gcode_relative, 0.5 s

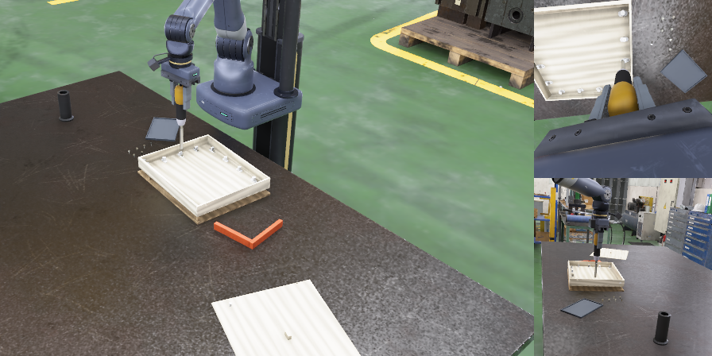R 479 247 210, 0 -1 -100, 16 -99 1, 36. Base. Camera 1514 1648 1062, -60 -59 -54, -73 68 5

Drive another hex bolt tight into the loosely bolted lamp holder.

G91 G1 X44.5 Y-79.1 Z8.7 A0.0 B0.0 C0.0 S0.0
